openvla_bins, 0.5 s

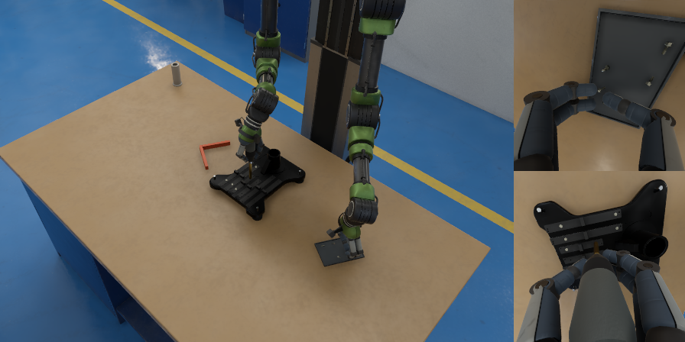R -23 -57 1707, 1 65 76, 76 -50 42, 19, tips 0 -23 144, 12 13 146, -12 13 146. L 313 279 1574, 7 85 52, -33 -47 82, 7, tips 0 13 130, 12 -12 131, -12 -11 131. Base. Camera 1330, 2 -70 -71

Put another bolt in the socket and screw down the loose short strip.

133 118 110 128 128 128 8 128 128 128 128 128 128 128 128 128 128 128 128 128 128 128 15 128 128 128 128 128 128 128 128 128 128 128 128
